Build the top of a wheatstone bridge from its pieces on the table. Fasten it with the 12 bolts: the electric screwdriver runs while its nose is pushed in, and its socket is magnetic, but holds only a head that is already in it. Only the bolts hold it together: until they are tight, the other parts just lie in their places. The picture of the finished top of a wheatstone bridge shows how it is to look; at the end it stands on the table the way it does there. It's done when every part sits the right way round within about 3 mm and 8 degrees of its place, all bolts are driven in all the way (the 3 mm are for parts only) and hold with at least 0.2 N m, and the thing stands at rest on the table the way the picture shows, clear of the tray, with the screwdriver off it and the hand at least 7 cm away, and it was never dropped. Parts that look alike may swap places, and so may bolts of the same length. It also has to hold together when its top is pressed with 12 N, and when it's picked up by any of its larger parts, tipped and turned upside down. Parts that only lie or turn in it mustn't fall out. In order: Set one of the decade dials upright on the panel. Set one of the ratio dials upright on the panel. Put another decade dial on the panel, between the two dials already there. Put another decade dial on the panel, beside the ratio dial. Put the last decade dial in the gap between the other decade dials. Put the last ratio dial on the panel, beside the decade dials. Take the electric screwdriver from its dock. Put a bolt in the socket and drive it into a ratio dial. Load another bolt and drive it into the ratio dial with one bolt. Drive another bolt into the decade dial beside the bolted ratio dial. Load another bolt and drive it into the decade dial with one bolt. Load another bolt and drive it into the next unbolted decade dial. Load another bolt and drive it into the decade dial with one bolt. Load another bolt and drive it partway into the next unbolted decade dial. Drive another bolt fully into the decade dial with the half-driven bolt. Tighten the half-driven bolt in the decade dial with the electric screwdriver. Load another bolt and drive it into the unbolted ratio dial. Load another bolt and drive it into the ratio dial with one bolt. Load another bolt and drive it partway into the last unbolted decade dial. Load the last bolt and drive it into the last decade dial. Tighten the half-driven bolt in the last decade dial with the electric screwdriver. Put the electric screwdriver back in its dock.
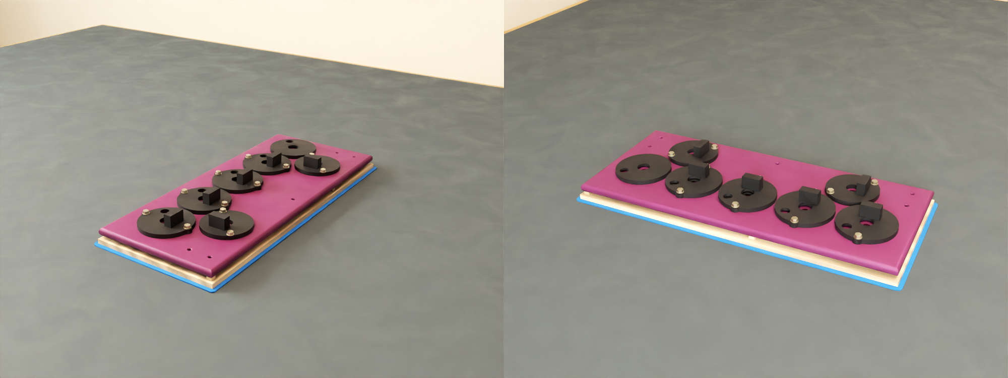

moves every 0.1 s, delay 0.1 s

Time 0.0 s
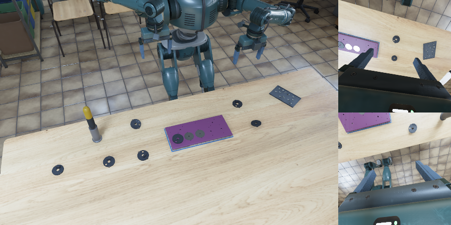C549 R488672478500600500405500469110e429622525 L592683484500600500595500531110e641655535

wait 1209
R498501500
R494502500500501500500
R490503500499503500500e495502506
R487504501499503500500
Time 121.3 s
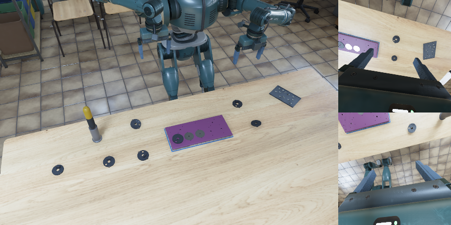C549 R486673478500600500405500470110e428623525 L592683484500600500595500531110e641655535

R484505501499504501500e492504510
R482507501500504501500e491504511
R480508503500504500500e489507512
R479511504500505500500e487511514
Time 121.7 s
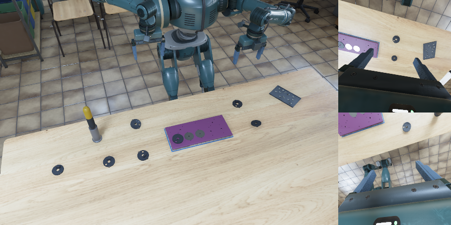C549 R479675479500600499403500475110e424625529 L592683484500600500595500531110e641655535

R479514505500505500500e487513513
R480516506500504499500e486515513
R482518507501504499500e486517513
R485521509502503499500e488520511
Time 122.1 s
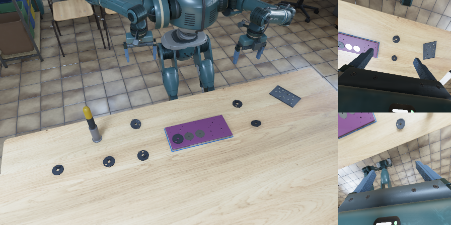C549 R470682482501600499402501482110e418631535 L592683484500600500595500531110e641655535

R488523509502502498500e488522510
R493525510502500497500
R498526510502499497500e491525504
R503526510502497498500e492527501
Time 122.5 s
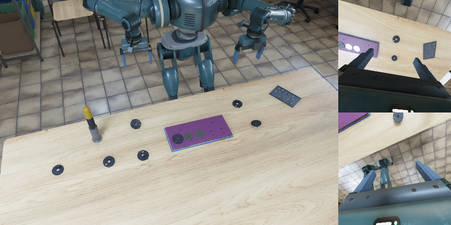C549 R465692486505600502401506484110e412641540 L592683484500600500595500531110e641655535

R508525510502496498500e494527497
R512525510502494497500e496527495
R515524509501493497500e498526492
R519522509501492498500
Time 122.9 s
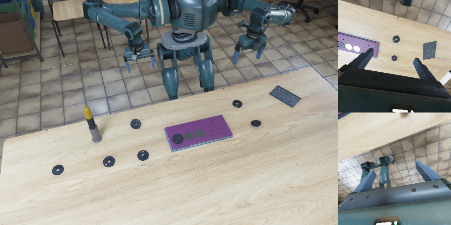C549 R469704490509599505403510477110e410652539 L592684484500600500595500531110e641655535

R521519509500490499500e503520486
R521518510500489500500
R521514509499489500500
R521512508499489500500e507510484
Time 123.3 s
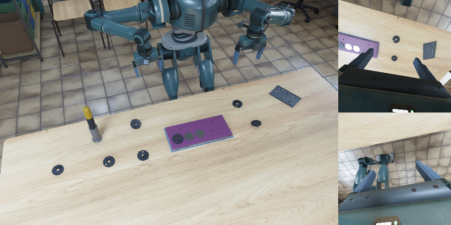C549 R479712494509599507408511463110e411662533 L592683484500600500595500531110e641656535

R519511508499489501500e507506483
R518509508498489501500e508504484 Le500502500
R516507507498490501500e508503484
R513505506498491502500
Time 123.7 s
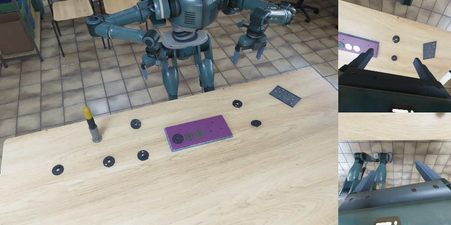C549 R487716497507600506415509447110e414666526 L592684484500600500595500531110e641655535

R510505506498491502500e507499486
R508505505498492502500
R507502504497493502500e506496489
R506502504498494502500 Le500497501
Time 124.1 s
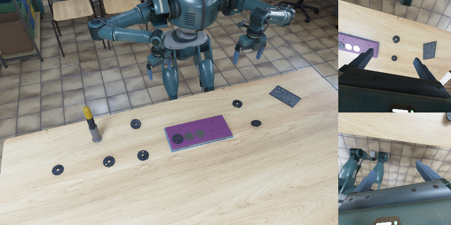C549 R491718500503600503423504437110e417667520 L592683484500600500595500531110e641656535

R504501502499495502500e504497493
R502501502499497501500
R501501502499498501500
hold
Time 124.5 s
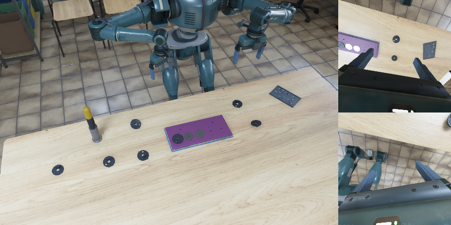C549 R493719501501600500427501432110e419665517 L592683484500600500595500531110e641654535

hold
hold
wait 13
R500503500 L500503500
R500510500e500510500 L500510500e500510500
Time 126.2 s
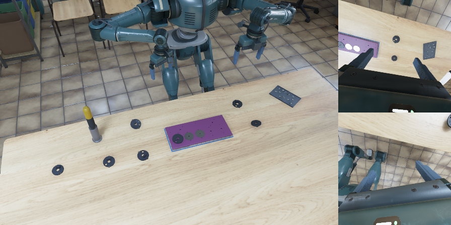C549 R493719501500600500427500432110e419665517 L592683484500600500595500531110e641654535

R500517500e500518500 L500517500e500517500
R500518500e500520500 L500518500e500519500
R500514500 L500513500
L500506500
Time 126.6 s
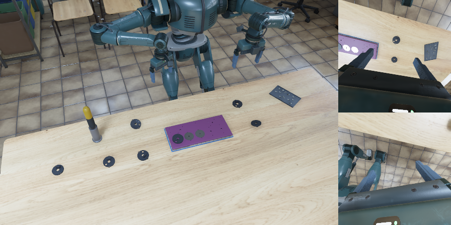C549 R493725501500600501427500432110e419672517 L592690484500600500595500531110e641661535

hold
hold
L500501500
hold
hold
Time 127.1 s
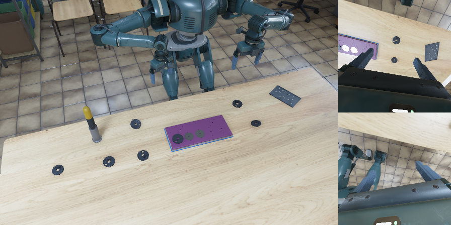C549 R493727501500600500427500431110e419672517 L592691484500600500595500531110e641662535

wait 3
B501499500
B504495500
B509490500
R500501499 B515484500
B520479500
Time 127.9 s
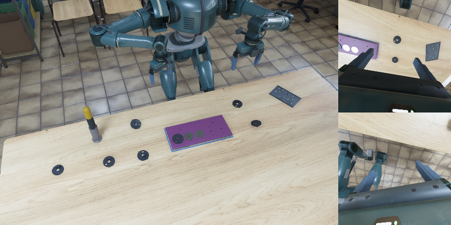C549 R492727499500600500427500432110e418672514 L590691482500600500595500531110e640662533

B523475500
B527471499
B529468499
B531466500
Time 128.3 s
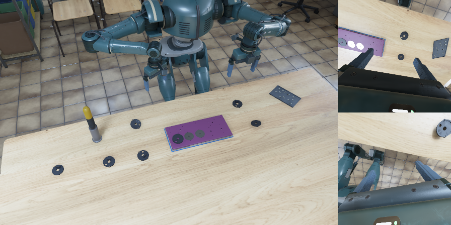C549 R485727486500600500427500432110e411672501 L583691469500600500595500531110e633662520

B532465500
B533464499
B532465499
B530467500
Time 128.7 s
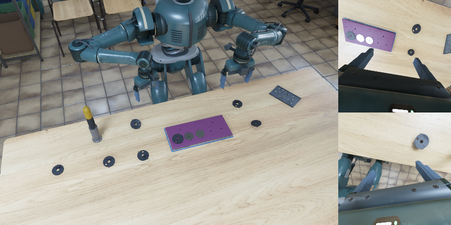C549 R474727467500600500427500432110e400672483 L573691451500600500595500531110e622662501

B527470500
B525473500
B521478500
B517482500
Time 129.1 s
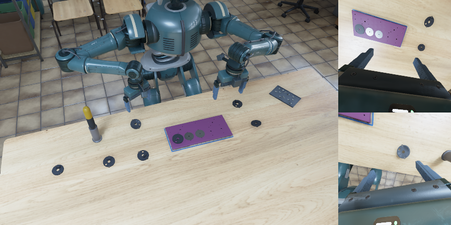C549 R465727451500600501427501432110e391672467 L563691434500600500595500531110e613662485

B512487499
B506493500
hold
hold
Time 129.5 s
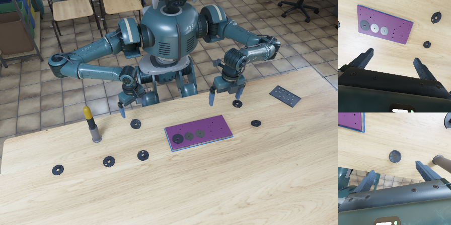C549 R461727444500600501427501432110e387672460 L559691427500600501595500531110e609662478

hold
hold
hold
hold
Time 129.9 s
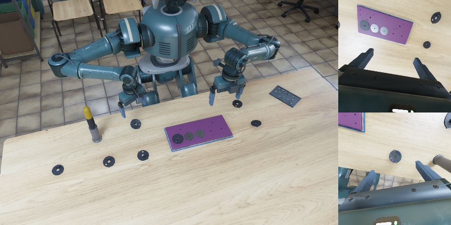C549 R461727444500600500427500432110e387672461 L559691428500600500595500531110e609662479

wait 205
R500501500
R499506500
R499512500500500500462
R499521499
R500528499
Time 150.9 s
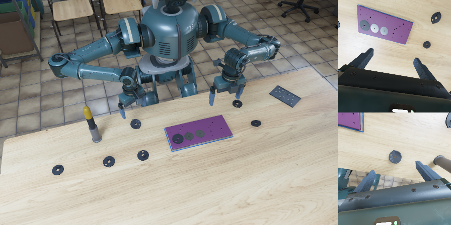C549 R461730444500600500427500432106e387673461 L559691428500600500595500531110e609662478

R499530499
R499529499
R499521498
R500513498
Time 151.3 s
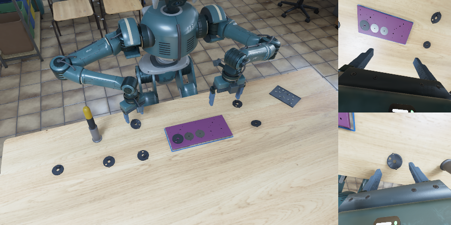C549 R460742444500600501427500432072e388677460 L559691428500600500595500531110e609662478

hold
R500501500
hold
hold
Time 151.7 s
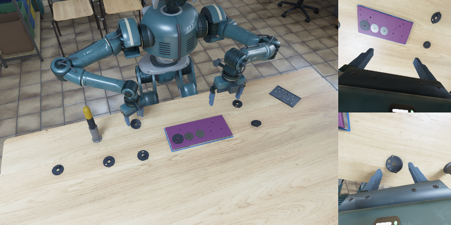C549 R460746443500600500427500432072e388678460 L559691428500600500595500531110e609662478

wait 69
R500501500
R500505501
R501509501
R501515501
R501518501
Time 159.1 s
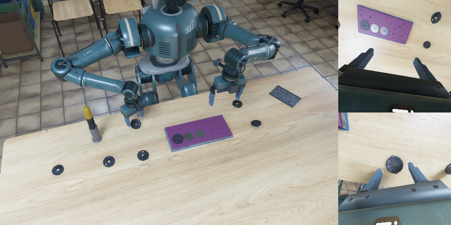C549 R460748444500600500427500432072e388678460 L559691428500600500595500531110e609662478

R500516500
R500512500
R501508501
R500504501
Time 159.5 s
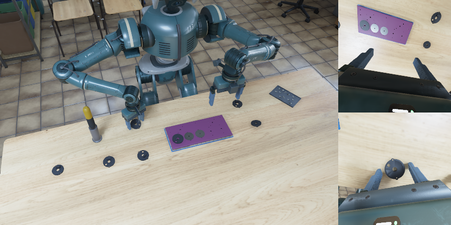C549 R461755444500600501427500432072e389681459 L559691428500600500595500531110e609662478

R500502500
hold
R500500500
R500500500500500500460
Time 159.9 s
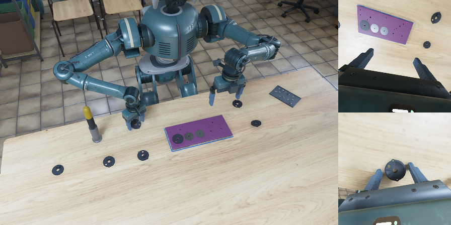C549 R461756444500600500427500432072e390681459 L559691428500600500595500531110e609662478

R500500500500500500460
R500500500500500500460
R500500500500500500460
R500500500500500500490
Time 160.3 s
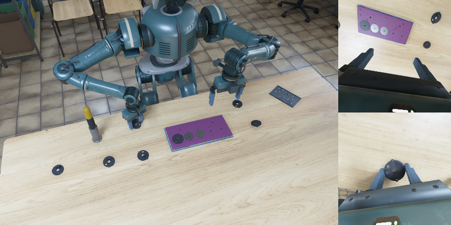C549 R461756444500600500427500432054e390681459 L559691428500600500595500531110e609662478

R500500500500500500490
R500500500500500500490
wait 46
R500497500 L498501502499501503500e505499504
R500493500 L496503504497503507460e511499510
R501486500e498494501 L491507508494505514460
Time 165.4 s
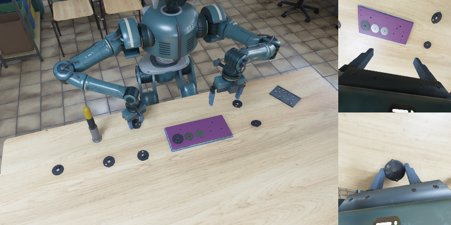C549 R461755444500600501427500432053e390681459 L559691428498600500595502530110e610662479

R502479500500501499500 L486509512491508522460
R508474499501506495500 L482509516487510529500
R516474499503512491500 L479511520484512533460
R528473497506519485500 L478509520482512534460
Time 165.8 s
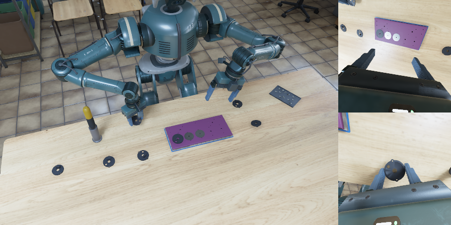C549 R462747444504600501424503435053e388678460 L553695433467594488592534517098e621670490

R538473495509525479500 L479509520480511534460
R543473495512529476500 L478507516479510534460
R544472496515530475500 L478504512478508534460
R545471496519529475500 L478501506478506531462
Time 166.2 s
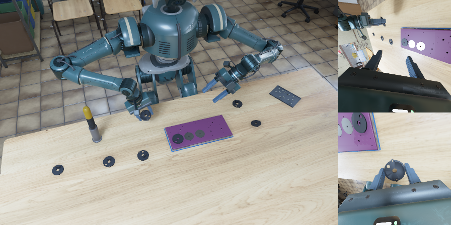C549 R477735442533594507412533467053e388676460 L544699442423559475563576486062e630690512

R545470496522528475500 L479498501480504527500
R545471495524526476500 L482497498485502520500e485536508
R544472494527524476500e507507491 L488498497490501513500
R545470494529521477500 L494499498495501507500
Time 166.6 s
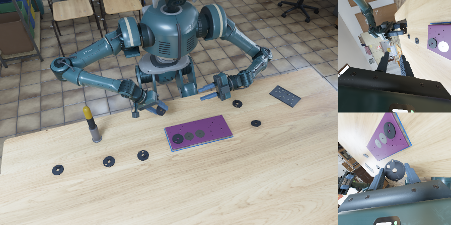C549 R497722441568572512427566519053e389678459 L535698443406516470528587459026e625708522

R546468494531518477500
R543470495531515479500
R537473495528511481500 L500501500500500500500
R527480497522508485500
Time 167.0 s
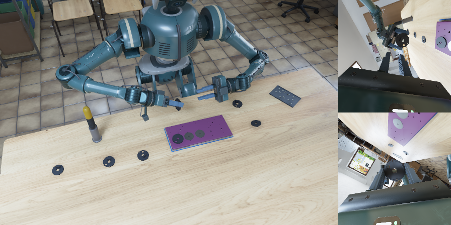C549 R516709438591538515462564567053e395683453 L534698442405509470522586455024e623712522

R517487498514505490500
R508493500507502495500
hold
R500500500501500499500
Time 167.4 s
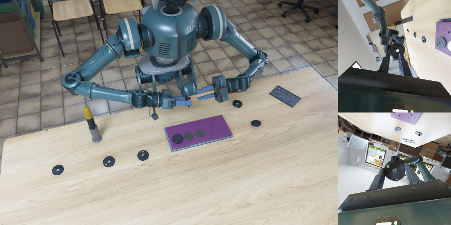C549 R525702437597519514478551583053e400689450 L534698442405509470522586455024e623712522

hold
hold
hold
hold
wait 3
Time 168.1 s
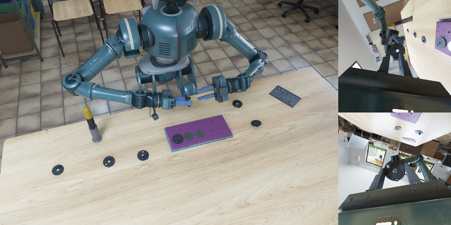C549 R525702437597518515478551583053e400690450 L534698442405509470522586455024e623712522

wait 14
L498500500
L494500498
L489500496499499500500
L483501494
L481501494499499501500
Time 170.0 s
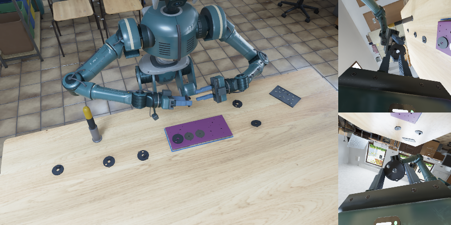C549 R525702437597518515478550584053e400690450 L531698442405508469523586454024e622712520

L484501494
L489502495
L494501497e498498495
L496501499
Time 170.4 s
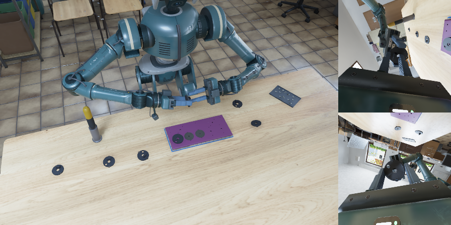C549 R525702437597518515478551583053e400690450 L524699439405507468522586454024e619714515

hold
hold
L501500500499500500476
hold
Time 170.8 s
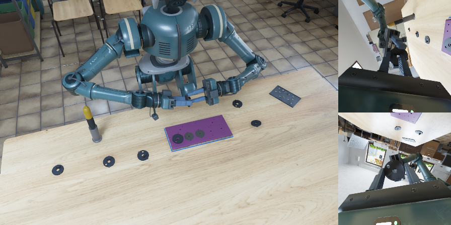C549 R525702437597518515478551583053e400690450 L523699439405507468522586454024e619714514

L500500500
hold
hold
hold
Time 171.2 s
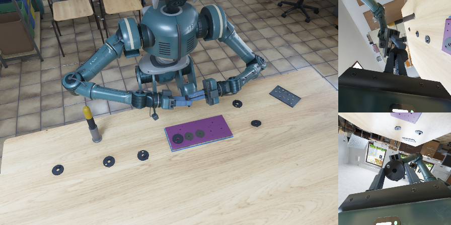C549 R525702437597518515478551583053e400690450 L523699439405507468522586453007e619714515

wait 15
R500500500500500500519
hold
hold
hold
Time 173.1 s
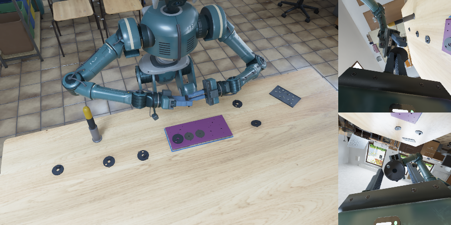C549 R525702437597518514478551583069e400690450 L523699439405507468522586453007e619714514

L501500500
R496499500 L504499501
R490499499 L508499502500500499500
R481497498 L514501504500500497500
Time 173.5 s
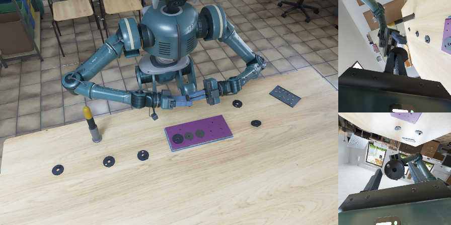C549 R523702437597518514478551583072e399690451 L525699439405507468522585453007e619714515

R474495498500500502500 L520504505499501494500
R471497500501501507500 L525512504496502486500
R472501502502501514500 L527520502493504477500
R474508506503502524500 L526529500491507469500
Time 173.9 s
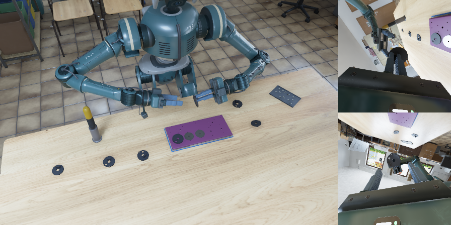C549 R512701437596525514475548584072e392685457 L534703441407521469535579449007e623710519

R476513510503503532500 L525534498491509465500
R476516513503506537500 L526535496492511463500
R475518514503509541500 L527534495492514461500e502477476
R474518514502510543500 L529534497494517462500
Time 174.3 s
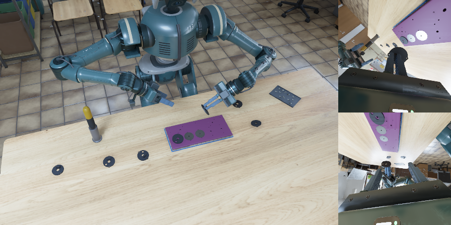C549 R501707442573567510462528588072e389675458 L545717440426563477559545432007e627700514

R473516513501511543500 L531534499497519463500
R474514512499511539500e537486465 L531534501499521463500
R476512512498510535500 L530532501501522464500e489488472
R481508509498508526500e532489476 L526531500503521469500
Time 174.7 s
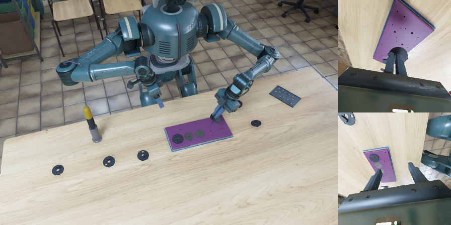C549 R490713447523597502468506594072e401669445 L559732439466593490550509414007e625692504

R488504505498505517500 L522531499505518475500
R494500503499502508500 L516525500504513482500
L509522501502507489500
L503514500501503495500
